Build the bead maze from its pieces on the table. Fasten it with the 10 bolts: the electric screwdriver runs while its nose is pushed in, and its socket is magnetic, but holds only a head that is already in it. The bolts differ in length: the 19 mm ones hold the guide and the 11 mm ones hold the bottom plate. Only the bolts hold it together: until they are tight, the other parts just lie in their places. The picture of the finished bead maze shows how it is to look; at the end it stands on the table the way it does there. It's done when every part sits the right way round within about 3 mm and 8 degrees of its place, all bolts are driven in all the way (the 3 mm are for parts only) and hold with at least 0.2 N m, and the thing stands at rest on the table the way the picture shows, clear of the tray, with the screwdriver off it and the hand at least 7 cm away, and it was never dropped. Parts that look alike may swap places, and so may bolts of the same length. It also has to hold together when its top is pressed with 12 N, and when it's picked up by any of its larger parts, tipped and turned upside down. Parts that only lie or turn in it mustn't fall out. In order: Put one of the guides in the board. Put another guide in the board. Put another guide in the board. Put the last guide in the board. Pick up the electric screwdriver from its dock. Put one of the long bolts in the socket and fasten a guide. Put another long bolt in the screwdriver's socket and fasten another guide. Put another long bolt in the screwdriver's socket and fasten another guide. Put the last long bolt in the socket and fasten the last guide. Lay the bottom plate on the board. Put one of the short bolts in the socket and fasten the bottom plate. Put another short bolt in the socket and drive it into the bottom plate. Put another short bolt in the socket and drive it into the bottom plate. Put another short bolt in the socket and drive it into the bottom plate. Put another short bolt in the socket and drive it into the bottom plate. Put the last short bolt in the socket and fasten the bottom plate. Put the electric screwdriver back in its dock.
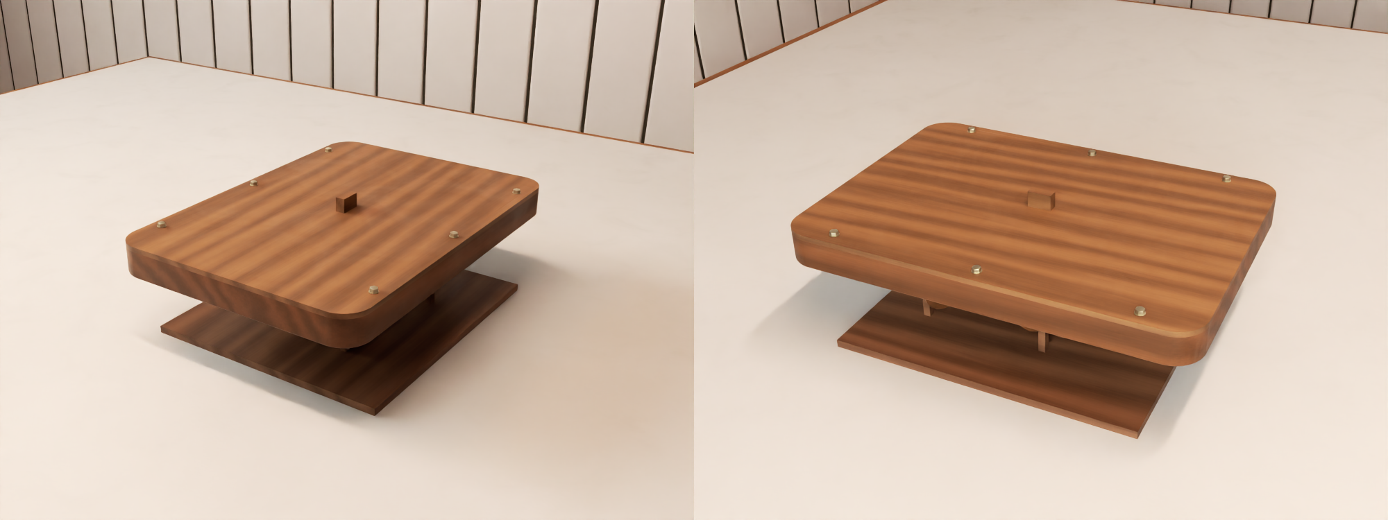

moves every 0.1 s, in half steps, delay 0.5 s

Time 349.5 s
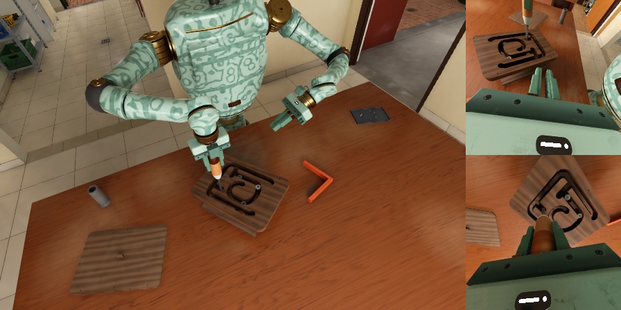C549 R471662375500600499590501544034e401600394 L519663415418547467463501593009e595649498

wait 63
L500500500500500500521
R498500500 L500502496497504494500
R498490500 L501502490493510485500
R498480500 L501502484486518473500
R500468500 L502504478481524460500
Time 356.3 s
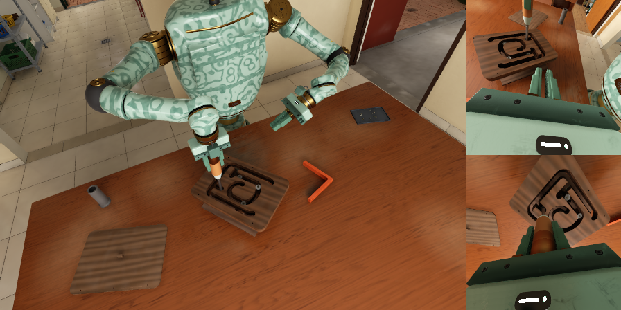C549 R471662375500600499590501544034e401600394 L519663415418547467463501593009e595649498

R496448504 L502508474474532450500
R487436511 L503512468469542443500
R460438519500496500500 L503512468465554445500
R429446526500490500500 L503512472462568448500e468480433
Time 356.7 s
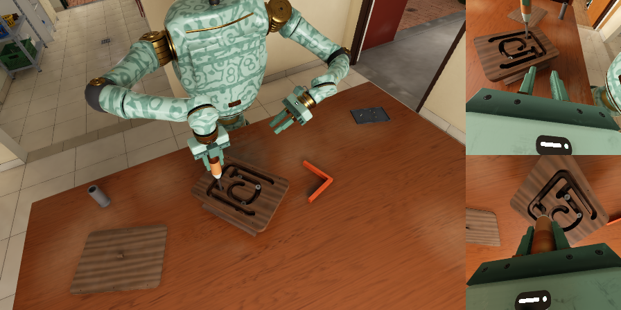C549 R471661374500600499590500544034e401599394 L519664414420552469467506594030e594649496

R409458534502488500500 L502514476462576450500
R404468536502488500500 L502514478462576454500
R407472534502488500500 L504514474464578457500
R411472532500488500500 L506516472468582459500
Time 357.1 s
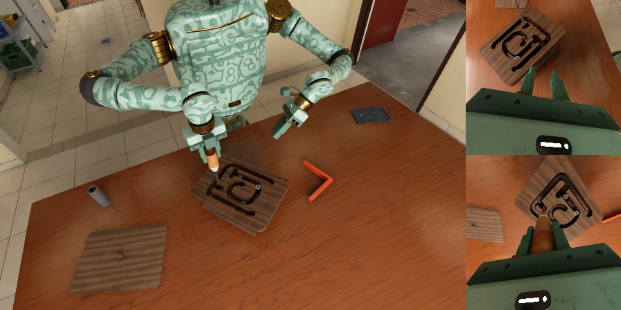C549 R467649376500600499589501545034e397593396 L520666407438575477507534594030e591642479

R413474530500488502500 L504516472473584461500e460492454
R417476527502488502500 L504518476479586464500
R430478522502490502500 L504516476481590466500
R446480515500494500500 L504516476483590466500
